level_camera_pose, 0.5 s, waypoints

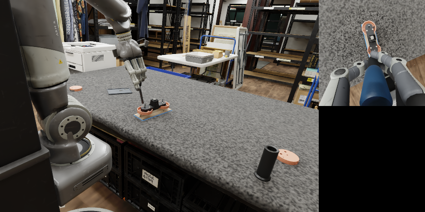R -92 243 856, 26 96 7, 45 -5 -89, 19, tips 0 -19 174, 30 4 177, 0 24 176, -30 95 176. Base. Camera 427, 3 40 92, 100 -7 0
R477561464526596507545495411019t500500500i500500500m500500500r500500500 B500500500

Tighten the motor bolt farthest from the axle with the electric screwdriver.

R477562464526596508546495411005t500519492i500498499m500472486
